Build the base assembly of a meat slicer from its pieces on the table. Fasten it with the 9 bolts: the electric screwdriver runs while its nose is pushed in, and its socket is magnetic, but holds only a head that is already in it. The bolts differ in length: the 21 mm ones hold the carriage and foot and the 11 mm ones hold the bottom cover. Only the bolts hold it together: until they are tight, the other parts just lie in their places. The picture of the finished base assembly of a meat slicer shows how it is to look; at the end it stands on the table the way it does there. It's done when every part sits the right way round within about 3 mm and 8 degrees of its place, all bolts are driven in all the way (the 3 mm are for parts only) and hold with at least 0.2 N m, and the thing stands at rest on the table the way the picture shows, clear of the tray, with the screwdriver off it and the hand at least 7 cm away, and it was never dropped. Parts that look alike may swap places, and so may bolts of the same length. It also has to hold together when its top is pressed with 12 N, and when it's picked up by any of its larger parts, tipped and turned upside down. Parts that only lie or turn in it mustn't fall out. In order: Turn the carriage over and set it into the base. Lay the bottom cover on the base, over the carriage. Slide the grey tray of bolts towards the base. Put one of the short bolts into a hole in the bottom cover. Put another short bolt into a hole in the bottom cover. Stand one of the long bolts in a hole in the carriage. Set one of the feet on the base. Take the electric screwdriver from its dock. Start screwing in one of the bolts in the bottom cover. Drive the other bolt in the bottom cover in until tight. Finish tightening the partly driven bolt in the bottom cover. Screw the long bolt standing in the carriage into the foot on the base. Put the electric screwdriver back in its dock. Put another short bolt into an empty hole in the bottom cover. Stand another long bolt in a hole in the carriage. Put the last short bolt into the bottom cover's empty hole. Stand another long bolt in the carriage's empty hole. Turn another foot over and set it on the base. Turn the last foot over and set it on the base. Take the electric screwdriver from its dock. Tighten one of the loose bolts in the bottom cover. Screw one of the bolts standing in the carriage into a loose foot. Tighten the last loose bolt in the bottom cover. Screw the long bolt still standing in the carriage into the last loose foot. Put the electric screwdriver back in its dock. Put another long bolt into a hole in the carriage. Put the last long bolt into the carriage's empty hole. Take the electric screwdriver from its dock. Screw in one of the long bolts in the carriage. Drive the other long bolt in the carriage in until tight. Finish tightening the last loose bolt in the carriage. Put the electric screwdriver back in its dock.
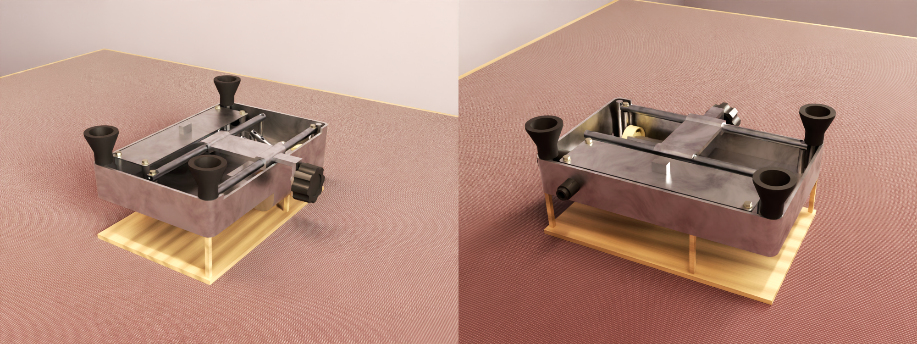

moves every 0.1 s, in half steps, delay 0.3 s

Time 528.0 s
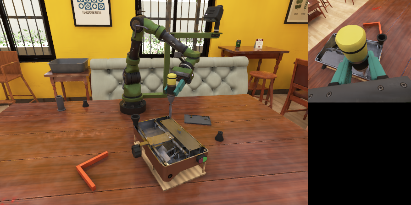C524 R518571435450556434421501561037e482504497

hold
hold
R500498500
hold
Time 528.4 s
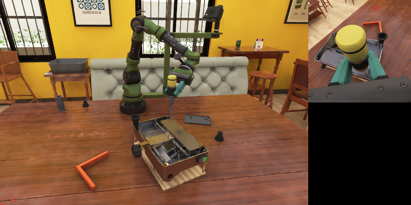C524 R518573435450556434421501561037e482504496

hold
hold
R500500502
R498504502
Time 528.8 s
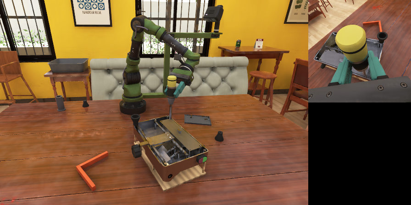C524 R518573435450556434421501561037e482504496

R498510502
R498512502
hold
R498508500
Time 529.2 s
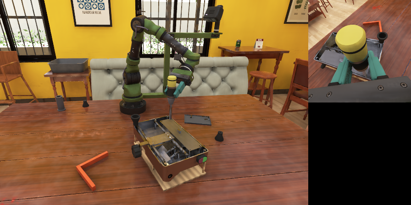C524 R518573435450556434421501561037e482504496

hold
R498508500
hold
hold
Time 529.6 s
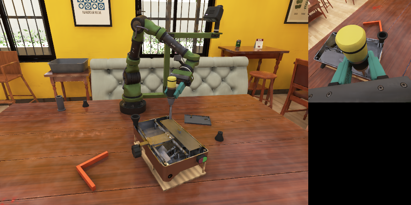C524 R518574435450555433421502561037e483504496

hold
hold
R498508500
hold
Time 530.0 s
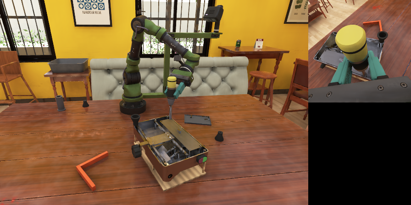C524 R518574435450555433421502561037e483504496

hold
hold
hold
hold
